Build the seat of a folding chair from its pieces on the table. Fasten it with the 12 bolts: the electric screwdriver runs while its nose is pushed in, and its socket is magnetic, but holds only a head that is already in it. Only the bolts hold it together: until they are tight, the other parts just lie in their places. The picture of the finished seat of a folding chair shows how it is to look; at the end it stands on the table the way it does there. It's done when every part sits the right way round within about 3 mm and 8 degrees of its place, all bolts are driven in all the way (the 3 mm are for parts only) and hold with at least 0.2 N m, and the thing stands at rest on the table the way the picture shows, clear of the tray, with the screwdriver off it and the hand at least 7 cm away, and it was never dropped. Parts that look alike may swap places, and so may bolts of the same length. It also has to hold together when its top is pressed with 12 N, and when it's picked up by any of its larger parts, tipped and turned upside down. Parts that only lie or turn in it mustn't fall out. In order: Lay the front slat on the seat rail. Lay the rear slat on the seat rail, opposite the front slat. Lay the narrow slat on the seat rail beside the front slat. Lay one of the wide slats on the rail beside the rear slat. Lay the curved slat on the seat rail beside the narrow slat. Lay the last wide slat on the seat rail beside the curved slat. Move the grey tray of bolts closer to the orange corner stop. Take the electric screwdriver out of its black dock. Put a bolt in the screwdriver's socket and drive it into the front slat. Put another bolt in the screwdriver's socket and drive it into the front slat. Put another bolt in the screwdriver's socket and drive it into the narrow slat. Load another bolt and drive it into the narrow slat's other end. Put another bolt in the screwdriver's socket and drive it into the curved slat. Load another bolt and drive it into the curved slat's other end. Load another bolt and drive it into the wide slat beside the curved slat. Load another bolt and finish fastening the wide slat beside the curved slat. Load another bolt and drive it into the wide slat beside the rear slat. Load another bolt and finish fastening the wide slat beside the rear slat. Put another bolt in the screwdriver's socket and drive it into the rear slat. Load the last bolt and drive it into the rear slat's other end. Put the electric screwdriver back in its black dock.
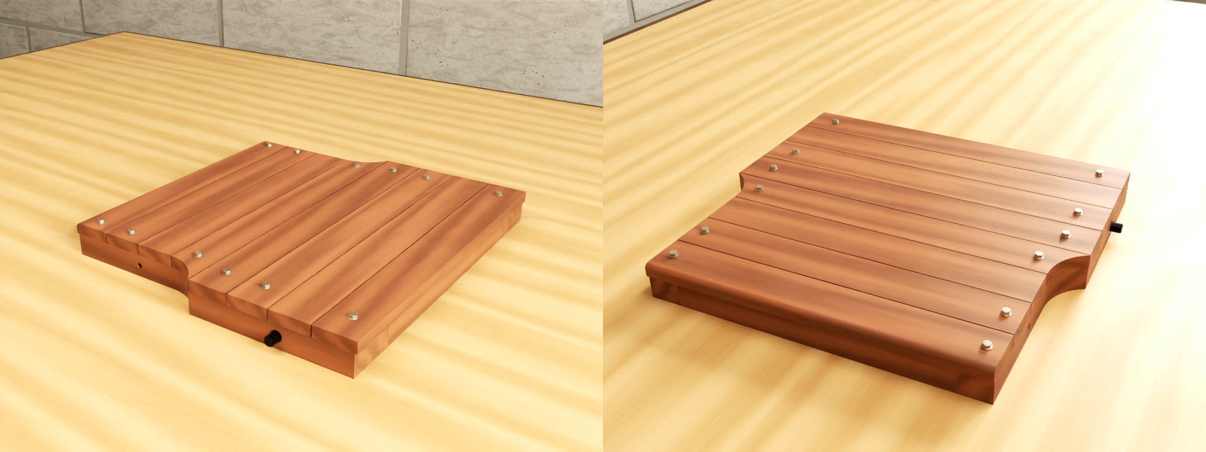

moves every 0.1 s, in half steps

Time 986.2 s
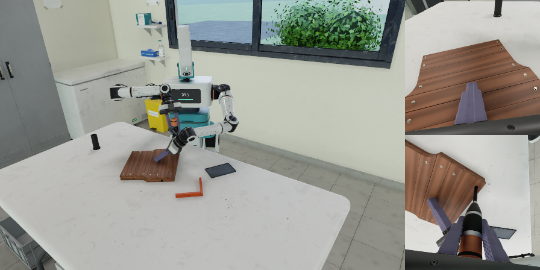C526 R450685628520584449592501538036e361633668 L420713600424564511514499599000e529678640

R500508500
hold
hold
R500508500
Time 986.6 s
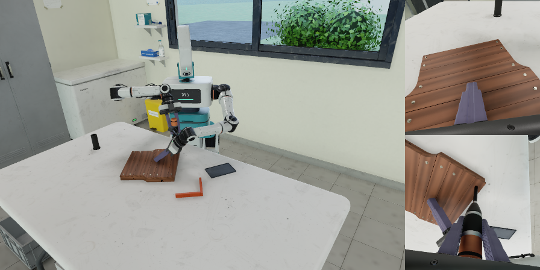C526 R450685628520584449592501538036e361633668 L420713600424564511514499599000e529678640

hold
R500510500
hold
hold
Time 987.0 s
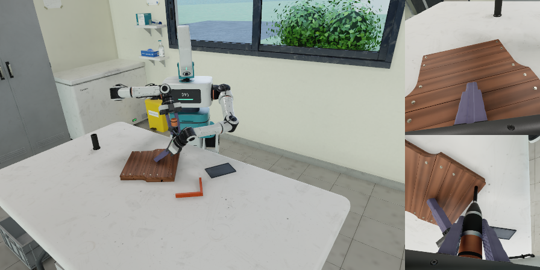C526 R450686628521584449592501538036e361633668 L420713600424564511514499599000e529678640

hold
hold
hold
hold
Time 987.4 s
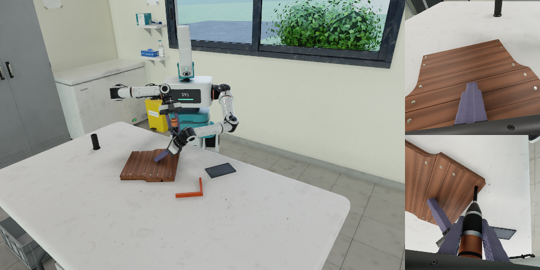C526 R450686628521584449592501538036e361633668 L420713600424564511514499599000e530678640

hold
hold
hold
R502508500
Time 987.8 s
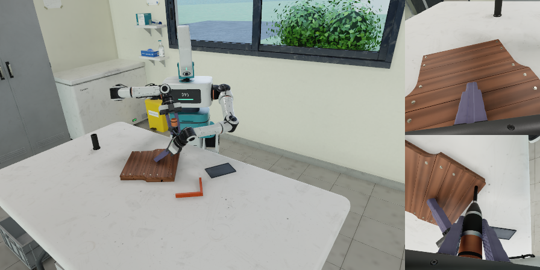C526 R450686628520584449592501538036e361633668 L420713600424564511514499599000e530678640

hold
R500508500
R500508500500500498500
L500508500
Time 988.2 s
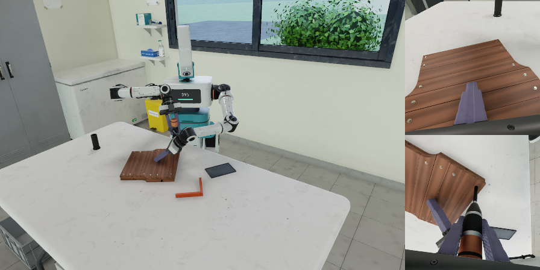C526 R450686628521584449592501538036e361634668 L420713600424564511514499599000e530678640

hold
hold
R500508498
hold
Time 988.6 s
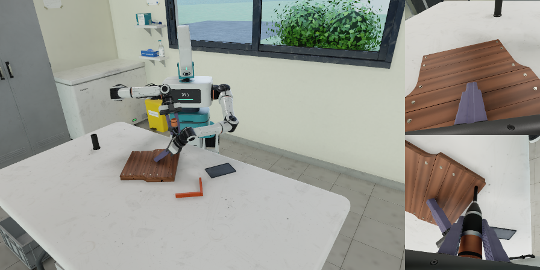C526 R450686628521584449592500538036e361634668 L420713600424564511514500599000e529678640

hold
hold
hold
R500510500
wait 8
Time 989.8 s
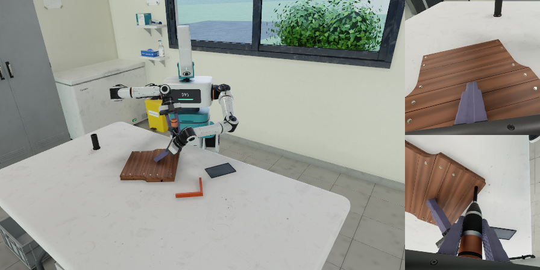C526 R450686628521584449592500538036e361634668 L420713600424564511514500599000e529678640

hold
hold
hold
hold
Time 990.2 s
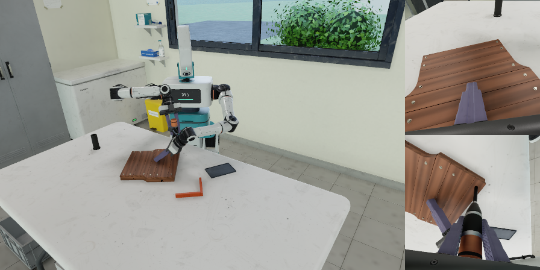C526 R450686628521584449592500538036e361634668 L420713600424564511514500599000e529678640

hold
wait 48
R502506498
R500502498
R500494498
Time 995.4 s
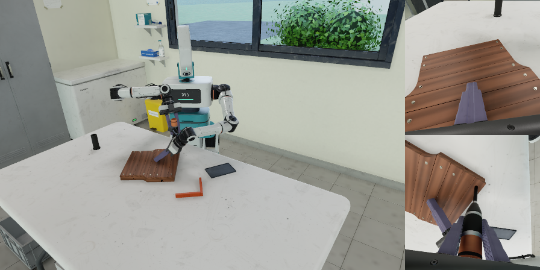C526 R450686628521584449592500538036e361634668 L420713600424564511514499599000e529678640

R500480500
R502464500e502476508
R502446498
R502446498 L502500500
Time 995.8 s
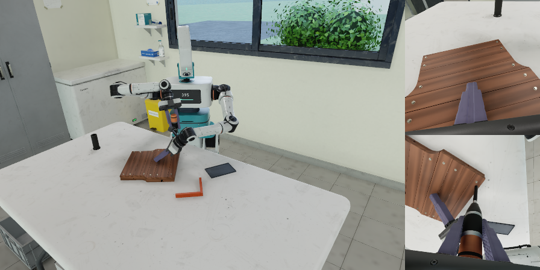C526 R450678627521584449592500538036e362630669 L420713600424564511514499599000e529678640

R502454498 L502480500
R500470500 L502460502
R500484500 L502450502
R500496500 L500460500
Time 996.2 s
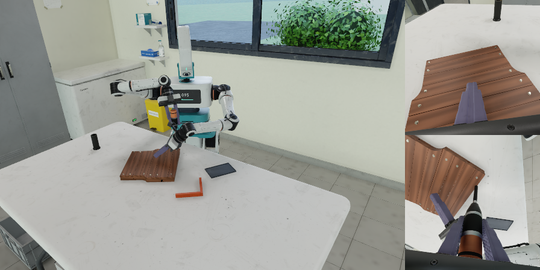C526 R450672627521584449592500538036e362627670 L420705600424564511514499599000e530675639

L500478498
hold
hold
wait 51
R498498502 L498500502 B500500496
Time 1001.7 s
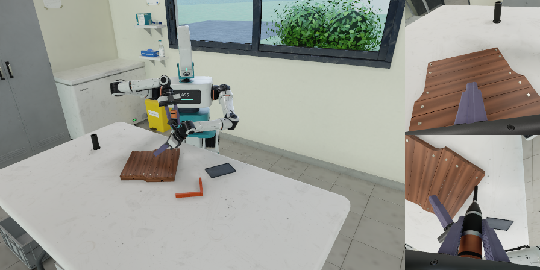C526 R450673627521584449592500538036e362627670 L420704600424564511514499599000e530673638

R490498501500502500500 L488500505500502500500 B500500485
R476498505500506500500 L469500510500506500500 B500500471
R464498508500510500500 L453500518500510500500 B500500457
R457496512500512500500 L449500523498512500500 B500500445
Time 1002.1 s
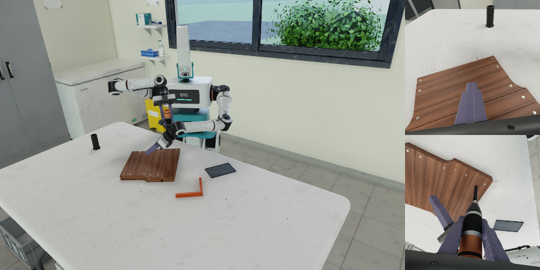C526 R437673630514584447596500527036e355627681 L404704607426564521526499597000e516673634

R461496514500510500500 L453500526498510500500 B500500436
R467498514500508500500 L461500526500508500500 B500500431
R475498513500508500500 L471500521500506500500 B500500428
R485498509 L483498513500504500500 B500500428
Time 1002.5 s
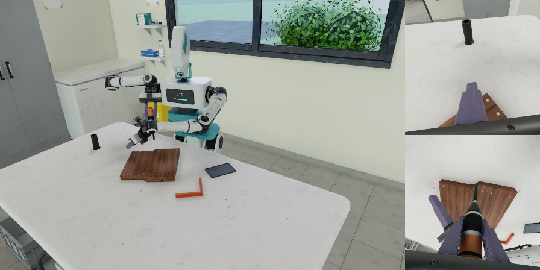C526 R410673642500584445600500499036e343628710 L372704629434564540551499586000e486672628

B500500431
R504498498 L504500496 B500500438
R513498491500498500500 L513500485500496500500 B500500448
R521498483500494500500 L521500473500492500500 B500500460
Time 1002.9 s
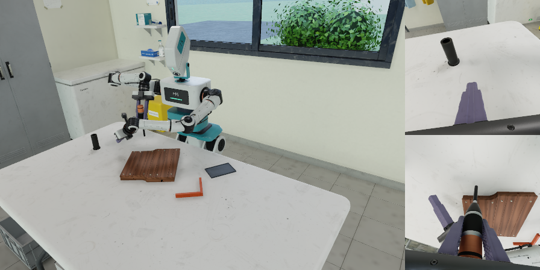C526 R394672654489584446598500481036e341628733 L354704649443564551566499575000e466671627

R527498477500490500500 L528500463500490502500 B500500473
R532498472500488502500 L534500458500490502500 B500500488
R532498472500488500500e514492471 L536500456500488500500
R529498476500490500500 L532500462500490500500
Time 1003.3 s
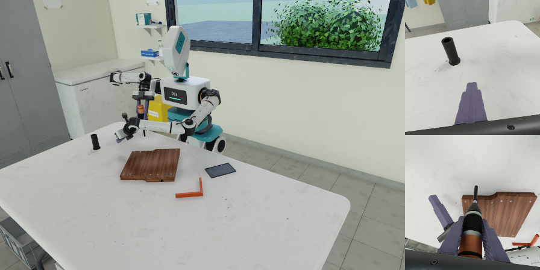C526 R396673652491584446599500484036e343627733 L357704645441564549564500577000e470673621

R519498485 L521500475500494500500
R508500494500498500500
L502500498
hold
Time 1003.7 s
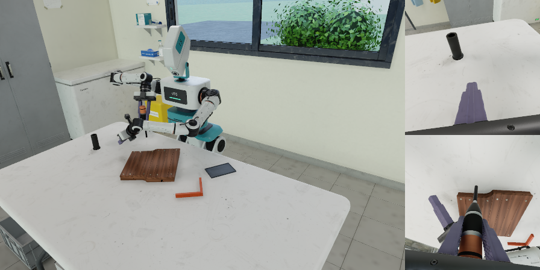C526 R399673650492584446599500487036e345626731 L360704642440564547562500579000e474673619

hold
L500498500
hold
L500500500
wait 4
R494498502
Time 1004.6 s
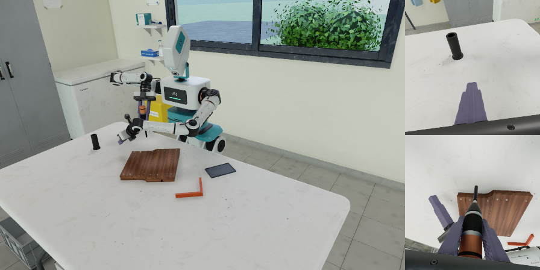C526 R399673650492584446599500486036e345626731 L360704642440564548562500579000e473673619

R480496503500504500500
R458492506500508500500
R431486508502512500500
R411484511502516500500
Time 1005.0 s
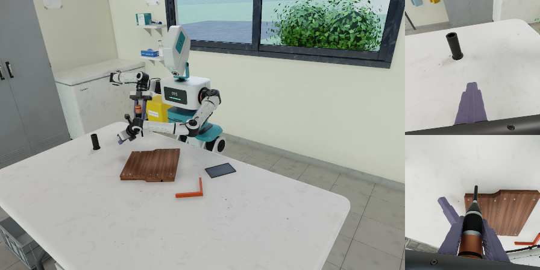C526 R390671651490584447598500481036e342628736 L360704642440564548562500579000e474673619

R401484513500518500500
R395484515500518500500
R391480514500518500500
R391478514500520500500
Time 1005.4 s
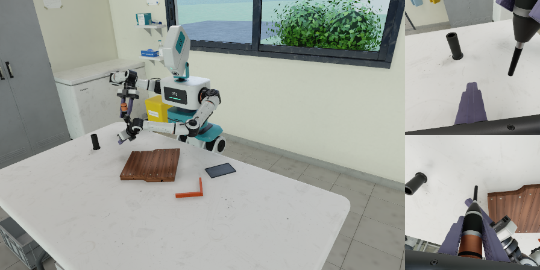C526 R367668654483584449595500468036e338631748 L360704642440564548562500579000e474673619

R393480514500520502500e494504542
R393480514500518502500
R393478514500518502500
R393476514500520500500
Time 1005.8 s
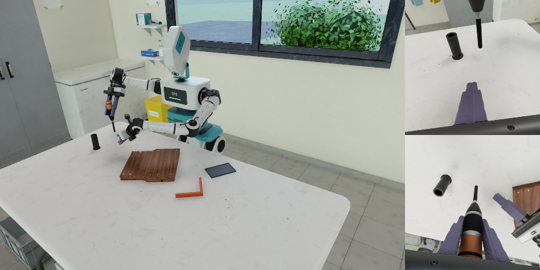C526 R343664657476585452590500455036e337633756 L360704642440564548562500579000e473674619

R393478512498520502500
R397480511498518502500
R403482511498516502500
R417486510498514502500
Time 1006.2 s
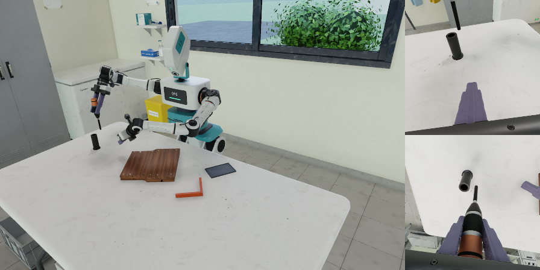C526 R320660660470584455583500444036e336634758 L360704642440564548562500579000e473674619

R440490507498512502500e502494502
R466492504
R488492501500502502500
hold
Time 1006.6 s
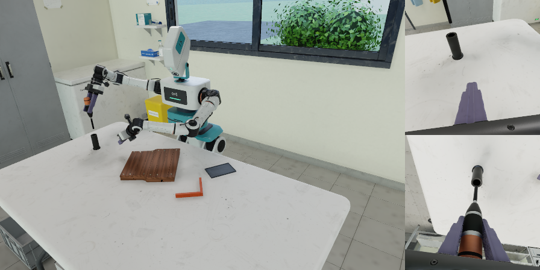C526 R311659661467584456579500439036e336633758 L360704642440564548562500579000e473674619

R502498500
hold
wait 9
R500498500
R500502498
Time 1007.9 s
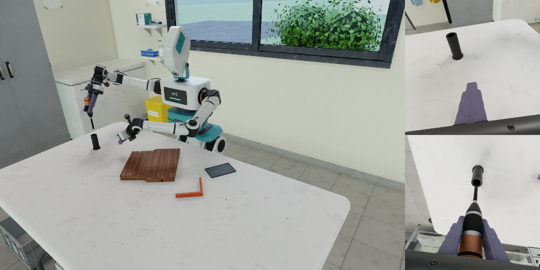C526 R312659661467584456579500439036e336633758 L360704642440564548562500579000e473674619

R498508498
R496516496
R494524496
R496538494
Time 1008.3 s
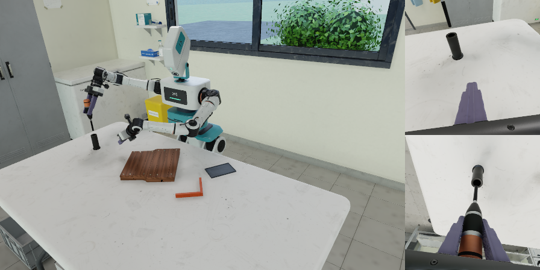C526 R311663660466584456579500439036e336635758 L360704642440564548562500579000e473674619

R498548494
R500558498
R500562500
R498564502
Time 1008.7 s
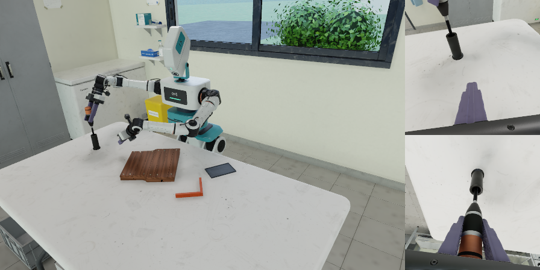C526 R310675659466583456579500439036e335640760 L360704642440564548562500579000e473674619

R498564500
R500556500
R504544500
R504528500
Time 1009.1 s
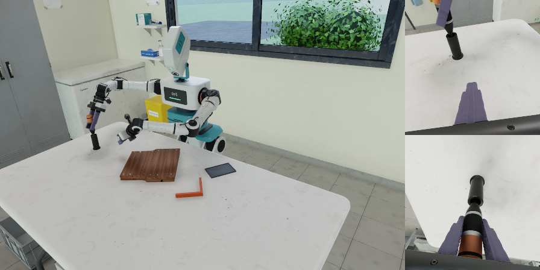C526 R310688659466583456579500439036e334645762 L360704642440564548562500579000e473674619

R502520500
R500512500
R502508500
hold
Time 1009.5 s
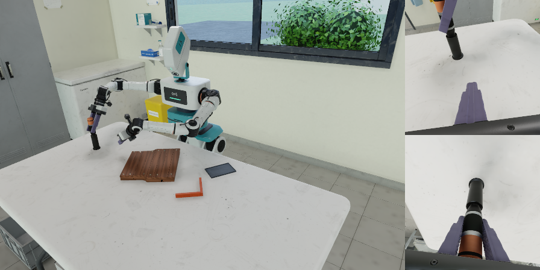C526 R310692659466583456579500439036e334646762 L360704642440564548562500579000e473674619

hold
hold
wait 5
R500500500500500498534
hold
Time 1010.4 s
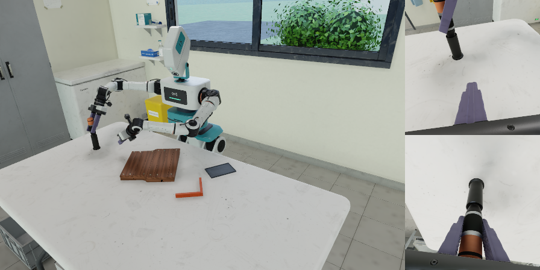C526 R310692659467584457579500439037e334646762 L360704642440564548562500579000e473674619

R502500500500500500500
hold
hold
hold
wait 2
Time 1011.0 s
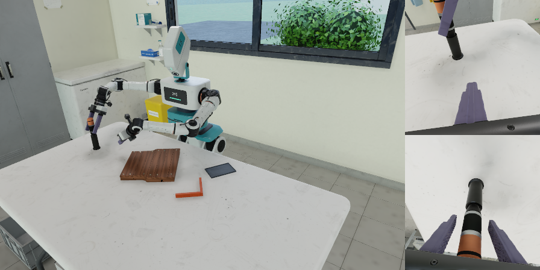C526 R311692659467584456580500439070e334646762 L360704642440564548562500579000e473674619

R502498504
R509494513
R521488527
R534482542e504490540
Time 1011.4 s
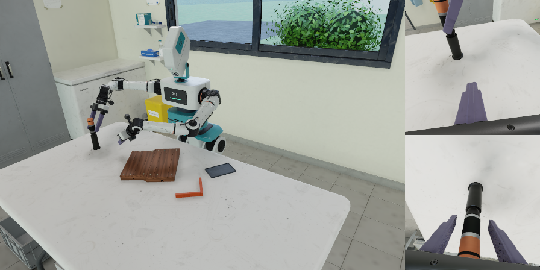C526 R314690663467584456579500439070e334646765 L360704642440564548562500579000e473674619

R541478550
R543478554
R536484546
R524488531
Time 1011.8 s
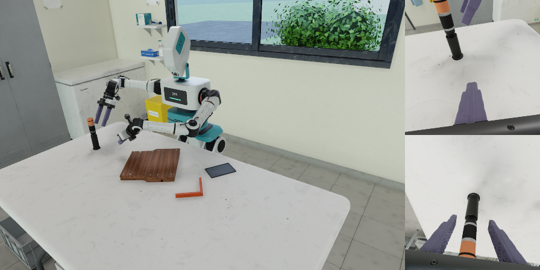C526 R322686673466583456579500439070e335645775 L360704642440564548562500579000e473674619

R513494517
R506498506
hold
hold
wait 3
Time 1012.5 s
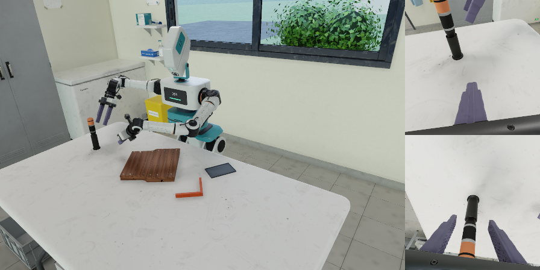C526 R323685675467584456579500439070e336645776 L360704642440564548562500579000e473674619

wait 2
L502498500
L508490496496500500500
L518480493492502500540
L535470486484506499540
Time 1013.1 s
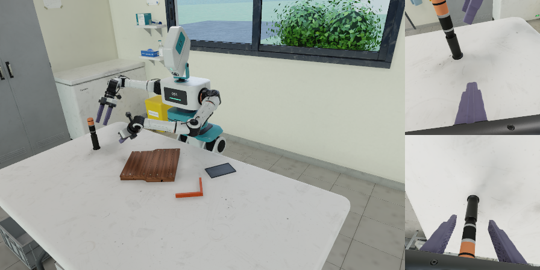C526 R323685675467584456579500439070e336645776 L363701641441566545563503578000e475672618

L553464479474508499540
L572458472466512496540
L582456466460516496540
L588454463458518494526
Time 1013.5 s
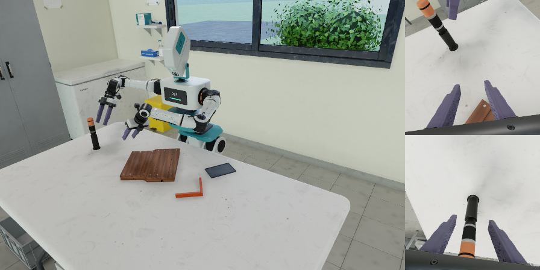C526 R323685675467584456580500439070e336645776 L378692634445578531570522568060e485663613

L594456461458518492500
L596454461458520490500
L594452461459520488500
L594450461459520486500
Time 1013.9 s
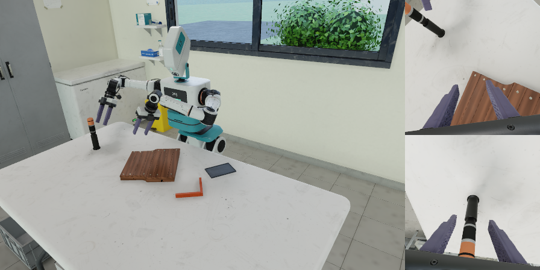C526 R323685675467584456580500439070e336645776 L399682626454588511580535549060e497653609

L594450461461522484500
L592448461463524482500
L592448461463522480500
L594450461463522478500e542454506
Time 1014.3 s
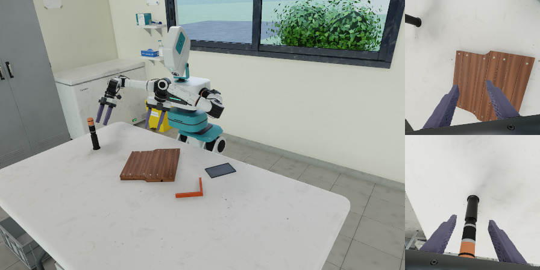C526 R323685675467584456579500439070e336645776 L419670617465593492590536524060e506643610

L594454461465522478500e548448511
L584456466471520478500e549444515
L570462472475518481500e543446518
L551472479483514485500e533456516
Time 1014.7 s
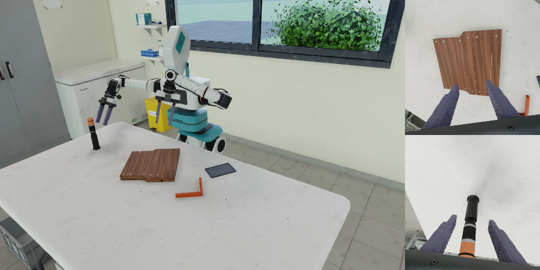C526 R323685675467584456579500439070e336644776 L436662610476594476597525504060e517632613

L533482486491508489500e521470513
L515490491
L502498498498500498500
hold
